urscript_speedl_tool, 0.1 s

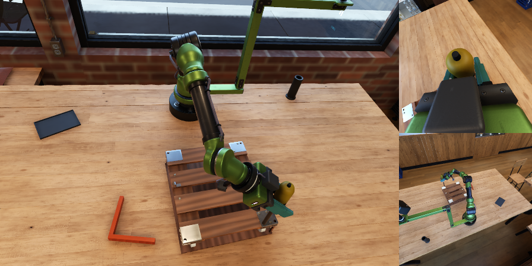R 258 570 299, 82 57 -12, -14 1 -99, 40. Camera 778, 6 74 67, 100 -8 0

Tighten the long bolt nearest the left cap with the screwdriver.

speedl(in_tool([-0.015, -0.006, 0.010, 0.00, 0.00, 0.00]), a=5)
rq_move(191)
